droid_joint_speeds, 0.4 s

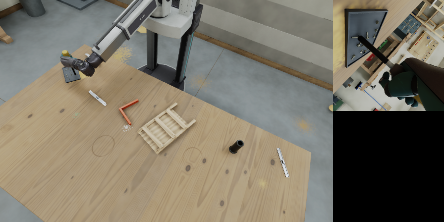R joints 10 69 181 -83 -83 17, 601 -327 118, -68 -72 -9, 73 -67 -14, 0, tips 36 65 102, 19 31 74, 5 28 74, -8 26 68, -20 27 68. Torso joints 660. Base. Camera 1124 621 943, -50 -21 -84, -49 87 7

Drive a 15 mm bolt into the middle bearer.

[0.03, -0.05, -0.081, -0.18, 0.51, 0.00, 1.00, 0.000, 0.000, 0.000, 0.000, 0.000, 0.000, 0.000, 0.000, 0.000, 0.002, -0.003, 0.000, 0.002, 0.002, -0.002, 0.000, 0.000, 0.000, 0.000]
